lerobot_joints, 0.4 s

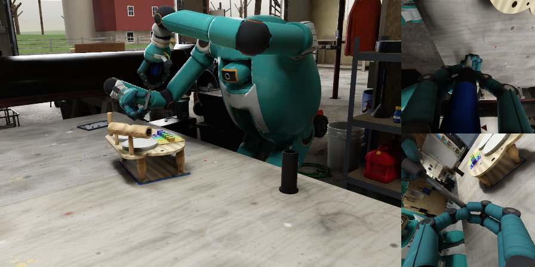R joints 42 34 4 94 -75 91 -106, 472 -129 122, -8 95 -30, 66 -17 -73, 0, tips 0 -5 128, 12 6 130, -12 4 130. L joints 107 43 -61 98 -81 74 73, 472 -77 231, -1 -49 -87, 100 -9 4, 17, tips 0 18 145, 12 -18 146, -12 -15 147. Torso joints 414. Base. Camera 1105 1008 383, -59 -76 -26, -79 62 -3
{"right_j1.pos": 42.4, "right_j2.pos": 33.7, "right_j3.pos": 3.5, "right_j4.pos": 93.9, "right_j5.pos": -75.0, "right_j6.pos": 91.1, "right_j7.pos": -105.8, "right_grip.pos": 0, "right_thumb_x.pos": 0.0, "right_thumb_y.pos": -5.1, "right_thumb_z.pos": 128.2, "right_index_x.pos": 11.5, "right_index_y.pos": 5.6, "right_index_z.pos": 130.0, "right_middle_x.pos": -11.5, "right_middle_y.pos": 4.2, "right_middle_z.pos": 129.7, "left_j1.pos": 107.1, "left_j2.pos": 43.0, "left_j3.pos": -60.6, "left_j4.pos": 98.3, "left_j5.pos": -80.7, "left_j6.pos": 73.6, "left_j7.pos": 73.1, "left_grip.pos": 13, "left_thumb_x.pos": 0.0, "left_thumb_y.pos": 17.6, "left_thumb_z.pos": 144.6, "left_index_x.pos": 11.5, "left_index_y.pos": -17.7, "left_index_z.pos": 145.7, "left_middle_x.pos": -11.5, "left_middle_y.pos": -15.2, "left_middle_z.pos": 146.8, "t1.pos": 413.9, "forward.pos": 0.0, "left.pos": 0.0, "turn_left.pos": 0.0}

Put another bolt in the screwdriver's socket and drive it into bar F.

{"right_j1.pos": 42.5, "right_j2.pos": 33.7, "right_j3.pos": 3.5, "right_j4.pos": 94.0, "right_j5.pos": -75.0, "right_j6.pos": 91.0, "right_j7.pos": -105.7, "right_grip.pos": 0, "right_thumb_x.pos": 0.0, "right_thumb_y.pos": -4.1, "right_thumb_z.pos": 127.6, "right_index_x.pos": 11.5, "right_index_y.pos": 3.5, "right_index_z.pos": 128.8, "right_middle_x.pos": -11.5, "right_middle_y.pos": 2.7, "right_middle_z.pos": 128.9, "left_j1.pos": 107.2, "left_j2.pos": 42.7, "left_j3.pos": -60.6, "left_j4.pos": 97.3, "left_j5.pos": -80.5, "left_j6.pos": 73.8, "left_j7.pos": 72.3, "left_grip.pos": 2, "left_thumb_x.pos": 0.0, "left_thumb_y.pos": -8.4, "left_thumb_z.pos": 131.2, "left_index_x.pos": 11.5, "left_index_y.pos": 8.4, "left_index_z.pos": 133.7, "left_middle_x.pos": -11.5, "left_middle_y.pos": 1.5, "left_middle_z.pos": 139.7, "t1.pos": 413.9, "forward.pos": 0.0, "left.pos": 0.2, "turn_left.pos": 0.0}
